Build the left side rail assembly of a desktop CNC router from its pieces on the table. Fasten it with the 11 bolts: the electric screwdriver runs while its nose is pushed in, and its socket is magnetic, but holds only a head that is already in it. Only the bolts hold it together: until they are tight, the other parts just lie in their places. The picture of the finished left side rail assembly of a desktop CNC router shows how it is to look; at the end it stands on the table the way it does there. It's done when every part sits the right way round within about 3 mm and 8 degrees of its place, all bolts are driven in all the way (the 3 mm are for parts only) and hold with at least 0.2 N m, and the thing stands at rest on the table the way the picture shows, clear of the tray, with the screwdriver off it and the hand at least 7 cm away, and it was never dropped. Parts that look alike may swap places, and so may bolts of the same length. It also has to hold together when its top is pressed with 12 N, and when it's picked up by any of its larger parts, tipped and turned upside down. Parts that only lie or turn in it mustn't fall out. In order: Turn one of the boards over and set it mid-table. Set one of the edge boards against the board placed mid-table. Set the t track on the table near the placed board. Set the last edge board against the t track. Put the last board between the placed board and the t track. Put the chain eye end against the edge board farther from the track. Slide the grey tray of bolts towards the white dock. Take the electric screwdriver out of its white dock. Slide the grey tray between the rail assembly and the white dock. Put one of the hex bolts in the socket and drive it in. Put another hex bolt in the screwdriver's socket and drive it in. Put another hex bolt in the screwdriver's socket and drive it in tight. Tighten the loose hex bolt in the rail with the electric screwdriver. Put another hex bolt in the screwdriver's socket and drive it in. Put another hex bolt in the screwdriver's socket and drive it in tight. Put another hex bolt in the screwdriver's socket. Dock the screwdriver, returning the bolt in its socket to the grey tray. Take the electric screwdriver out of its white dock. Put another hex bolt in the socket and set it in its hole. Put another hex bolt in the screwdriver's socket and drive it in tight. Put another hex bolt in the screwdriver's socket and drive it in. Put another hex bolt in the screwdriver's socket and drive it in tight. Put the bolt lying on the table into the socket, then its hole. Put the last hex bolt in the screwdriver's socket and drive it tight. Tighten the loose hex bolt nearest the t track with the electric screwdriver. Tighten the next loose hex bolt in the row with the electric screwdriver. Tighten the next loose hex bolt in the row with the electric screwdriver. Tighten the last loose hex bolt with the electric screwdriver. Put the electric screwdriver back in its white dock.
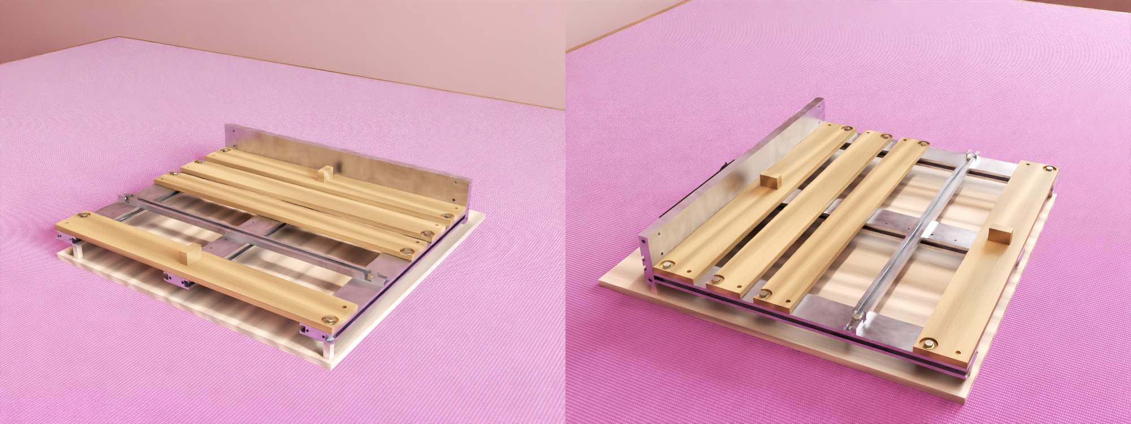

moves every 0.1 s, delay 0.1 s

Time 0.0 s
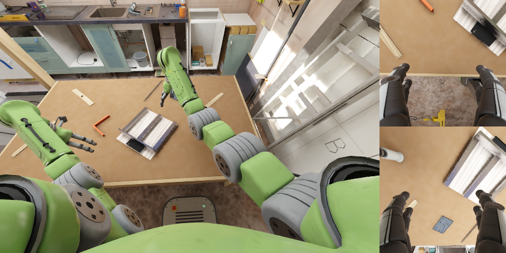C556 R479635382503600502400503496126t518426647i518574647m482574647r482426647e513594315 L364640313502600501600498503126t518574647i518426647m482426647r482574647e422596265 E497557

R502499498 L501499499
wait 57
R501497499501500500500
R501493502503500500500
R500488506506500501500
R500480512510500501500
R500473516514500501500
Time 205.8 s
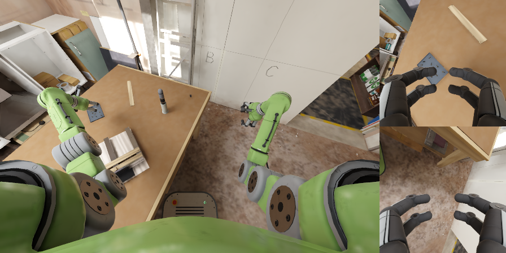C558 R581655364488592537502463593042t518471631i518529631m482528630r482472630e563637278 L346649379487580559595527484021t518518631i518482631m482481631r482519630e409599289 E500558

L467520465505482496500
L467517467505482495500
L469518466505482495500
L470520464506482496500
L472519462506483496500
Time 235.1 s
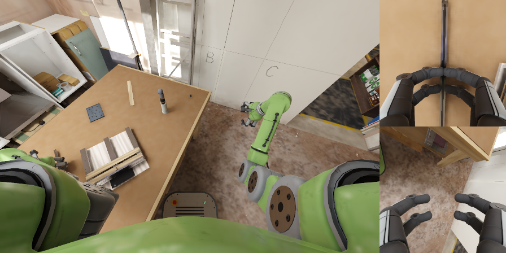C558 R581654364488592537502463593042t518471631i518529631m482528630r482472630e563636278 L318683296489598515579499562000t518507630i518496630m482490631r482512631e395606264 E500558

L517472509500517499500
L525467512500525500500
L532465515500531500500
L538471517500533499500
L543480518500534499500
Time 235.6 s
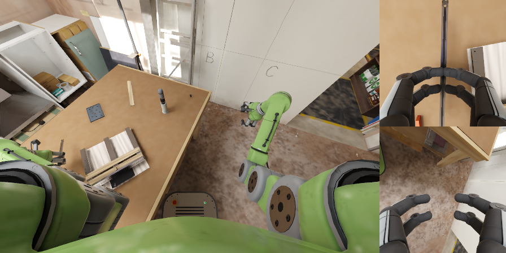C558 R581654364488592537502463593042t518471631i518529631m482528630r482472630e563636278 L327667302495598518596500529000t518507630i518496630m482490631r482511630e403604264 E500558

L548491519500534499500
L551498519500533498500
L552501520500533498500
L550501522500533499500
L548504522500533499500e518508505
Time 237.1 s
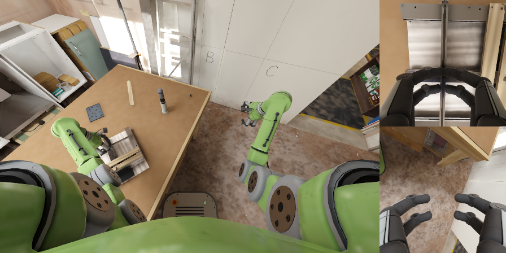C558 R581653364488592537503463593042t518471631i518529631m482528630r482472630e563636279 L378674327517598509554499416000t518507630i518496630m482490631r482511630e426612267 E500558

hold
hold
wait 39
L500501499
L500503500
L500505500
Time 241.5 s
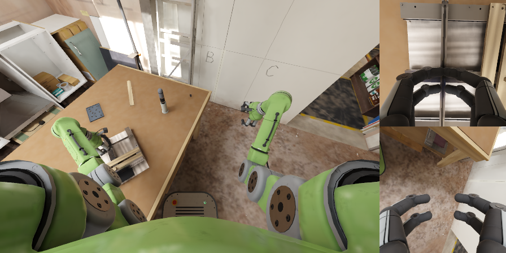C558 R580653364488592537503463593042t518471631i518529631m482528630r482472630e563636279 L378675326517598509554499416000t518507630i518496630m482490631r482511630e426612267 E500558

L500507499
L499506499
L499503499
L500502499
L500502499
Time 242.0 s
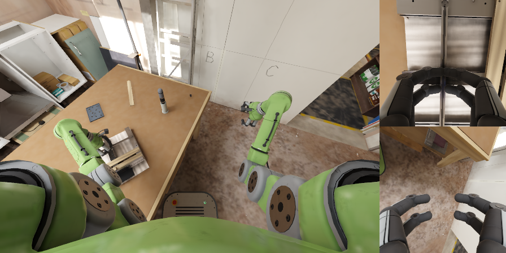C558 R581653364488592537503463593042t518471631i518529631m482528630r482472630e563636279 L378678327517598509554498416000t518507630i518496630m482490631r482511630e426613267 E500558

L500501499
L500501499
hold
L500501499
hold
Lm500509495
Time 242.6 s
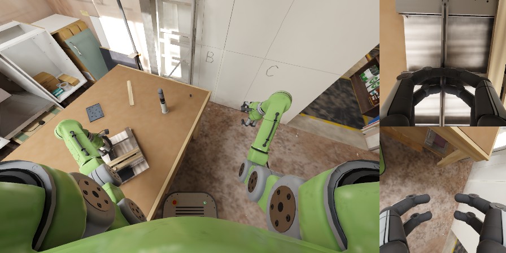C558 R580653364488592537503463593042t518471631i518529631m482528630r482472630e563636279 L377679327516598509554499416000t518506629i518497629m482490630r482511630e426614268 E500558

hold
hold
hold
hold
hold
L500500499
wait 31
Lt500497498i500505497m500507496r500493496
Lt500503500i500497499m500502498r500498498
Lt500509501i500489501m500495500r500504500
Lt500510502i500487502m500493501r500506501
Lt500507501i500489502m500492501
Lm500496501
hold
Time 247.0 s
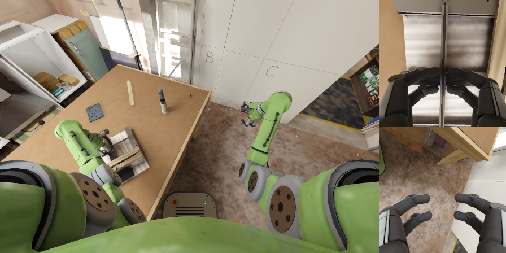C558 R581653364488592537503463593042t518471631i518529631m482528630r482472630e563636279 L377679327517598509554498416015t518516631i518485630m482484630r482516631e426614268 E500558

hold
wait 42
L500496499
L500490499
L503483501
L510476505
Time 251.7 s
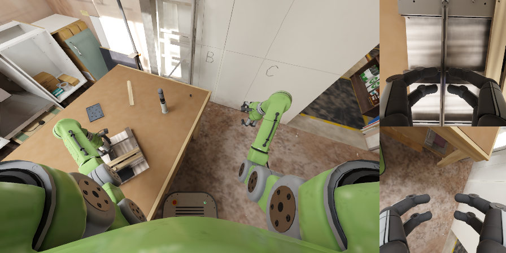C558 R581653364488592537503463593042t518471631i518529631m482528630r482472630e563636279 L378676327516598509554499416017t518516630i518483631m482483631r482517631e426613267 E500558

L516472509
L519471513
L518475513
L514482510
L509489506
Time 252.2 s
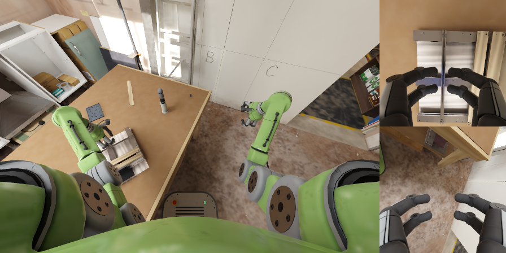C558 R580654364488592537503463593042t518471631i518529631m482528630r482472630e563636279 L386662333516598509554499416017t518516630i518483631m482483631r482517631e429607268 E500558

L503495502
hold
L500499499
hold
hold
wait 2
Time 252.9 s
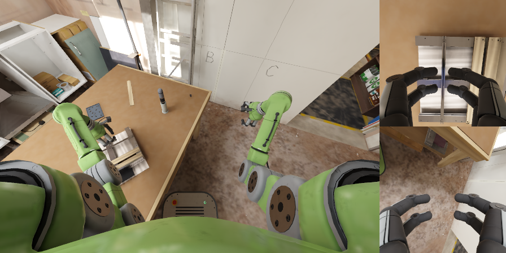C558 R580653364488592537503463593042t518471631i518529631m482528630r482472630e563636279 L387660334516598509554499416017t518516630i518483631m482483631r482517631e429606269 E500558

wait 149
L500500499500504501500
L501500499500510503500
L501501499499521506500
L502502498498532509500e505511503
Re500498500 L502502498497539511500
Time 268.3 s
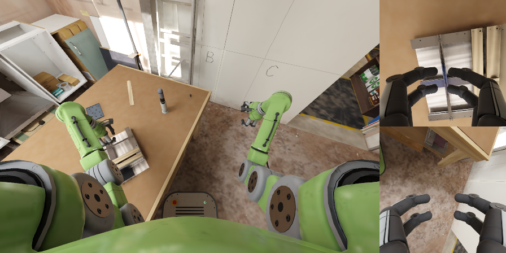C558 R580653364488592537503463593042t518471631i518529631m482528630r482472630e563636279 L387661334512599505533501406017t518516630i518483631m482483631r482517631e430607269 E500558

L501502497496543511500e507513502
Re499497499 L500500498495545511500
L501500498493546510500
L501497499492545510500
L501499498490545509500e507515502
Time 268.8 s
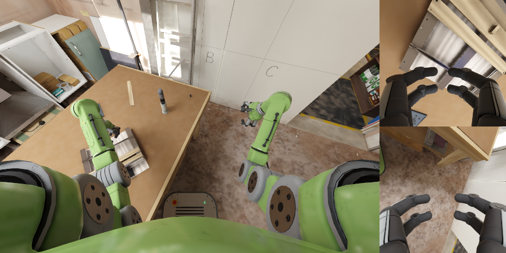C558 R580654364488592537503463593042t518471631i518529631m482528630r482472630e563636278 L388662335491599494454490412017t518516630i518483631m482483631r482517631e434613270 E500558

Re500499501 L501496499488545509500
L501495500487544508500
L501493499486543508500
L501494497484542508500e508513500
Re500500501 L501491497482541507500
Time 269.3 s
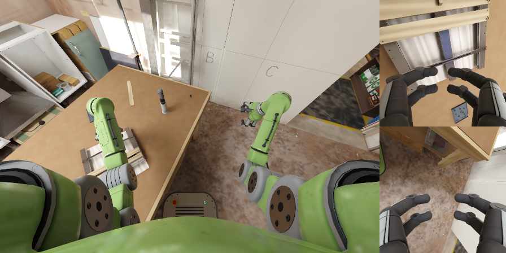C558 R580654364488592537503463593042t518471631i518529631m482528630r482472630e563636278 L390660335467594489409466479017t518516630i518483631m482483631r482517631e438619270 E500558

L502490498481540506500
L502489499480540506500
L503491499478540507500e507512499
Re500500501 L504488499476539507500
L504486498474539507500
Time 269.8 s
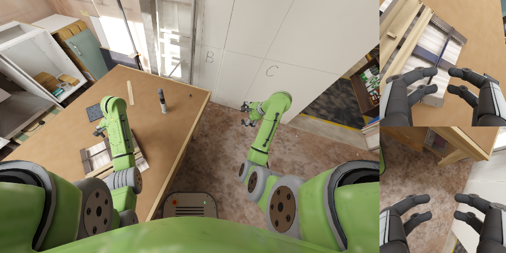C558 R580653364488592537502463593042t518471631i518529631m482528630r482472630e563635279 L392654334446584488429463559017t518516630i518483631m482483631r482517631e442623269 E500558

L505485497473537506500
L505486495473534506500e507509496
L504488496478526505500
L503492497485517504500
L502495499492509502500
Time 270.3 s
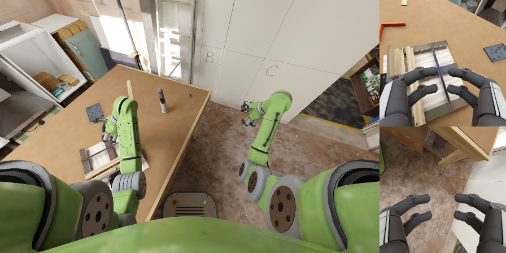C558 R580653364488592537503463593042t518471631i518529631m482528630r482472630e563636279 L395647331431572490480495598017t518516630i518483631m482483631r482517631e446626266 E500558

hold
hold
hold
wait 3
B499501503
B495502514
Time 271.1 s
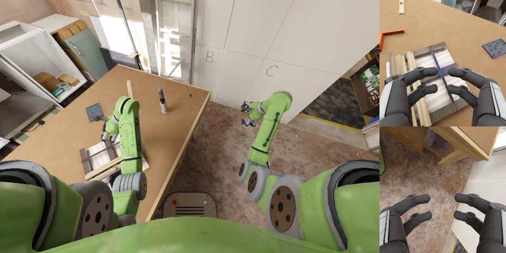C558 R580653364488592537503463593042t518471631i518529631m482528630r482472630e563636279 L395647331430570490485499599017t518516630i518483631m482483631r482517631e446626266 E500558

B491504526
L498499497 B490505529
B494504519
B496502513
B494503519
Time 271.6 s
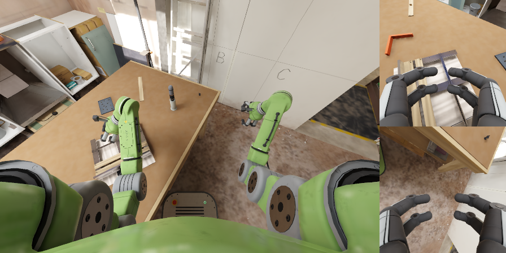C557 R581652364488592538502462593042t518471631i518529631m482528630r482472630e564636280 L395647331430571490485499599017t518516630i518483631m482483631r482517631e448627267 E500558

B491505528
B492505526
B496503515
B496503514
B493505523
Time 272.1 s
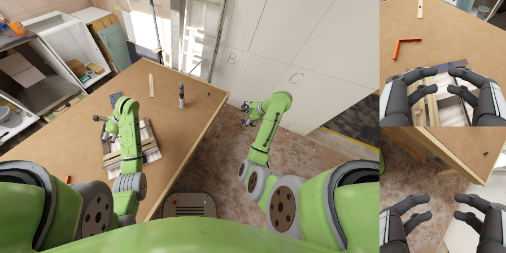C557 R581652364488592538502462593042t518471631i518529631m482528630r482471630e564636280 L395647331430571490485499599017t518516630i518483631m482483631r482517631e447627267 E500558

B491506530
B494504523
B497502513
B496504515
B492506525
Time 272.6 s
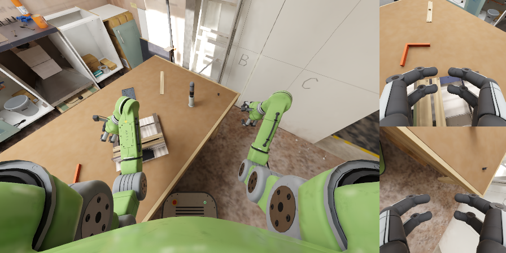C557 R581653364488592537502463593042t518471631i518529631m482528630r482471630e564636279 L395647331430571490485499599017t518516630i518483631m482483631r482517631e447627267 E500558

B492506528
B495504519
hold
hold
hold
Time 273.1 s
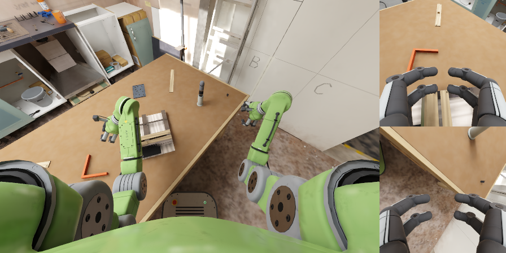C557 R581652364488592537502463593042t518471631i518529631m482528630r482472630e564636280 L395647331430571490485499599017t518516630i518483631m482483631r482517631e447627267 E500558

hold
hold
hold
hold
hold
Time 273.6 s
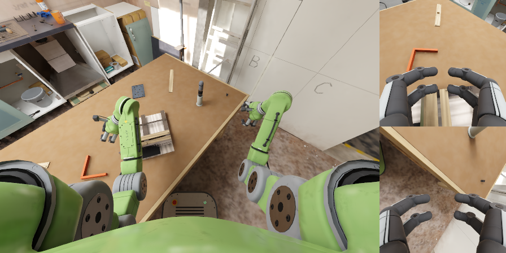C558 R580653364488592537503463593042t518471631i518529631m482528630r482472630e563636279 L395646330430570490485499599017t518516630i518483631m482483631r482517631e446626266 E500558

hold
hold
hold
hold
hold
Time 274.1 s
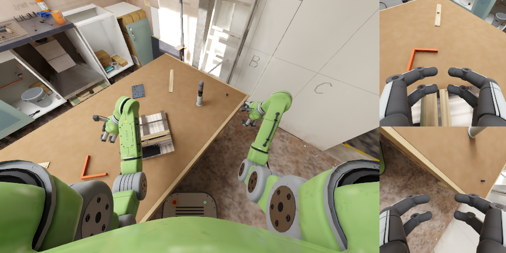C558 R580653364488592537503463593042t518471631i518529631m482528630r482472630e563636279 L395647331430570490485499599017t518516630i518483631m482483631r482517631e446626266 E500558

hold
hold
hold
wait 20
L500500499
R500504499e500505500 L500504499
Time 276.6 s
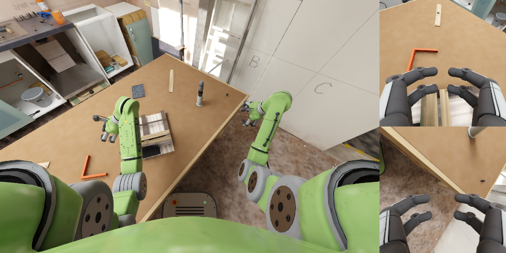C558 R580653364488592537503463593042t518471631i518529631m482528630r482472630e563636279 L395647331430570490485499599017t518516630i518483631m482483631r482517631e446626266 E500558

R500512499e500513500 L500512499e500513501
R500520499e500521501 L500520499e500521501
R500525499e500526501 L499525499e500526501
R500526499e500529501 L499527499e500528501
R499525499e501528502 L500526499e500527501
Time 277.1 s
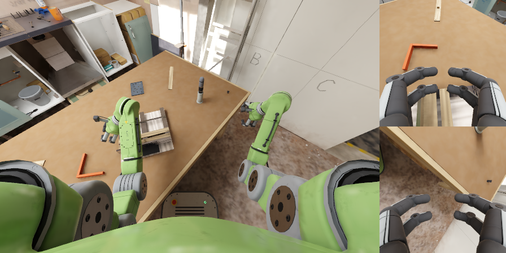C558 R581654364488592537503463593042t518471631i518529631m482528630r482471630e563635278 L395648331430570490485499599017t518516630i518483631m482483631r482517631e446626266 E500558

R499521499e501526503 L500521499e500522501
R500515500e501520503 L500514499
R500507500 L500506499
hold
hold
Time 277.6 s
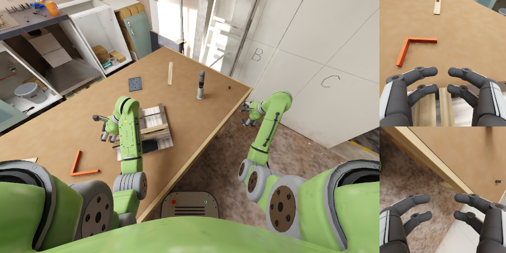C558 R580653364488592537503463593042t518471631i518529631m482528630r482472630e563636279 L395646330430570490485499599017t518516630i518483631m482483631r482517631e446627266 E500558

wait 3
R500499499
hold
hold
L499500499501499500500
L497501500504496500500
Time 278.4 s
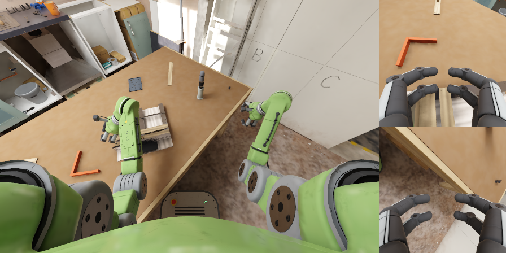C558 R580653364488592537503463593042t518471631i518529631m482528630r482472630e563636279 L395647331430570490485499599017t518516630i518483631m482483631r482517631e446627266 E500558

L494503501509491501500t500503500i500497500m500497500r500503500
L490505503516483502500t500509501i500492500m500491500r500509500
L486506504523476502500t500514502i500486500m500486500r500514500
L482507504527471503500t500512500i500488500m500488500r500512500
L480508504528469503500i500492500
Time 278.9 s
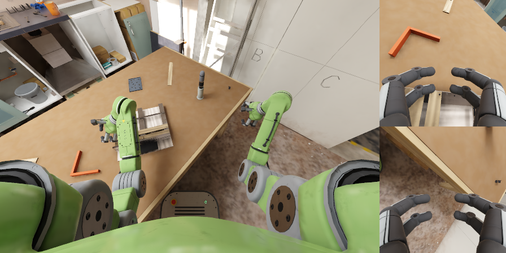C558 R580653364488592537503463593042t518471631i518529631m482528630r482472630e563636279 L391649333431571489462477589032t518525631i518476631m482476631r482524631e445627268 E500558

L479508503529468503500
L479507503529468504500
L479506502529468504500
L478506502529468504500
L477506501528468505500
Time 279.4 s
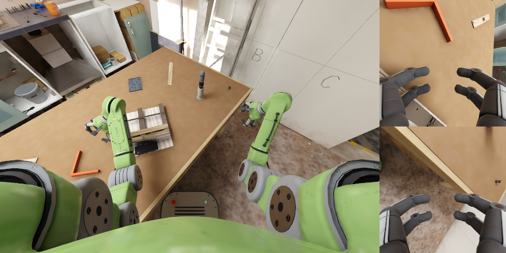C558 R580653364488592537503463593042t518471631i518529631m482528630r482472630e563636279 L379653337434574487426439530047t518532631i518469631m482469631r482531631e440626272 E500558

L476505501528468505500
L475504500529468505500
L475504500529467504500
L474503499528467504500
L474504498528467505500
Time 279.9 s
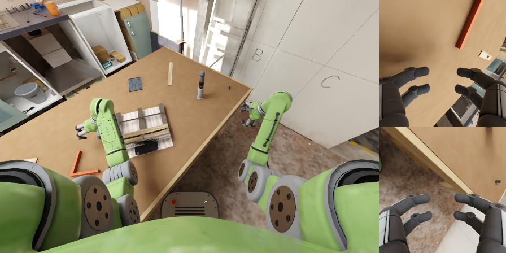C558 R580653364488592537503463593042t518471631i518529631m482528630r482472630e563636279 L364655338436576486438439451047t518532631i518469631m482469631r482531631e435625275 E500558

L474504497528468506500
L474503496528468505500
L475502495528468505500
L475500495528467505500
L474501495527467505500
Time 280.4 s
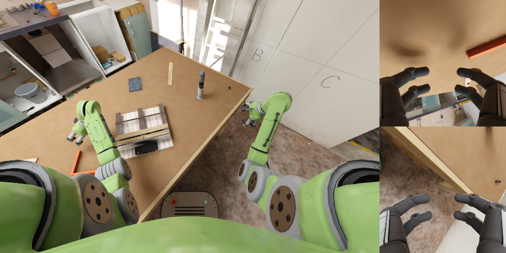C558 R581653364488592537503463593042t518471631i518529631m482528630r482472630e563636279 L349656336438578487490476404047t518532631i518469631m482469631r482531631e429624277 E500558

L474501494527467505500
L473501493528467506500
L472501491529467506500
L472501489529466506500
L471501488530465506500
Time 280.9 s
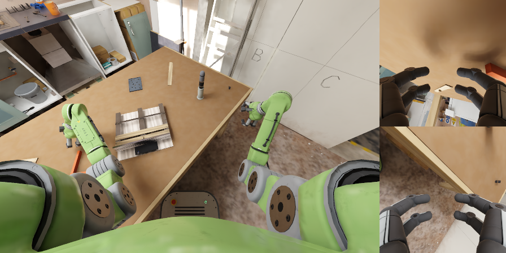C558 R581653364488592537503463593042t518471631i518529631m482528630r482472630e563636278 L334657331439578489550527418047t518532631i518469631m482469631r482531631e422622278 E500558

L469502487531464507500
L469501485531463507500
L469499484532463507500
L470498483532463507500
L470497482532464507500
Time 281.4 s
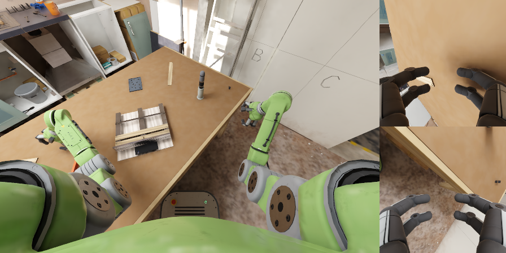C558 R581653364488592537502463593042t518471631i518529631m482528630r482472630e563636279 L318658322437577490578563493047t518532631i518469631m482469631r482531631e414620278 E500558

L469497481532464507500
L470497480532464508500
L471497479532464508500
L471496478533464508500
L472496477532465508500
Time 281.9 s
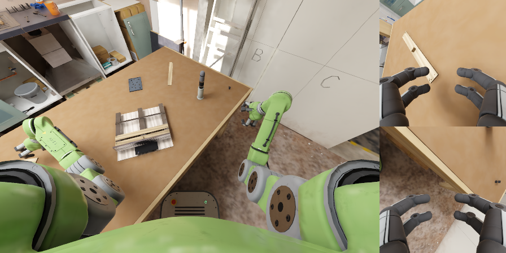C558 R581653364488592537502463593042t518471631i518529631m482528630r482472630e563636279 L303659313433574491545549575047t518532631i518469631m482469631r482531631e405617276 E500558

L474496476530468508500
L478495479526472507500
L488496487515484504500
L497498496
L501499499
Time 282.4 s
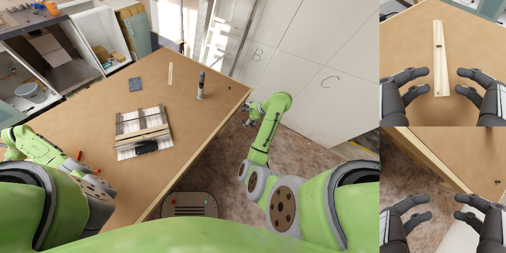C558 R581653364488592537502463593042t518471631i518529631m482528630r482472630e563636279 L290658304430571490493507600047t518532631i518469631m482469631r482531631e399614273 E500558

L501498500500500500500
hold
hold
hold
L501499499
L500499498501499501500
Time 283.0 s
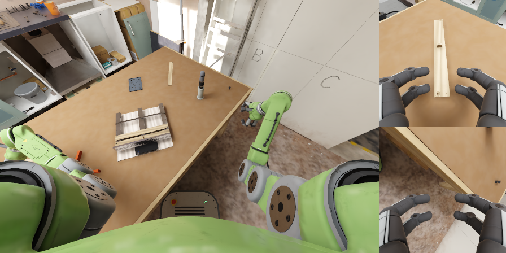C558 R581653364488592537502463593042t518471631i518529631m482528630r482472630e563636279 L290658304430571490493507600047t518532631i518469631m482469631r482531631e398614273 E500558

L497499495505495502500
L495498494507492502500
L497498496505495501500
hold
hold
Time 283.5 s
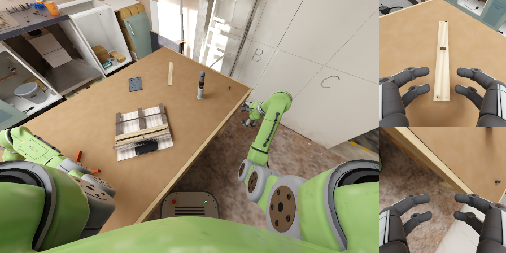C558 R581653364488592537502463593042t518471631i518529631m482528630r482472630e563636279 L289658302429570490485499599047t518532631i518469631m482469631r482531631e397614273 E500558

hold
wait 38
L501502499
L502505499
L503509499
L504512499
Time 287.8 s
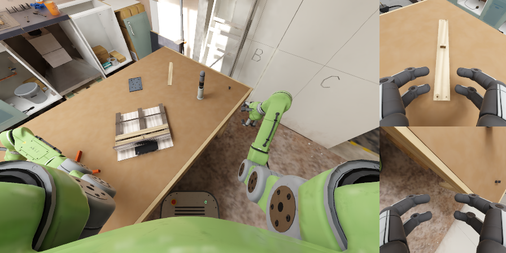C558 R581653364488592537502463593042t518471631i518529631m482528630r482472630e563636279 L289660302429570490485499599047t518532631i518469631m482469631r482531631e398614273 E500558

L503512500
L502510500
L501507500
L501505499
L500502499
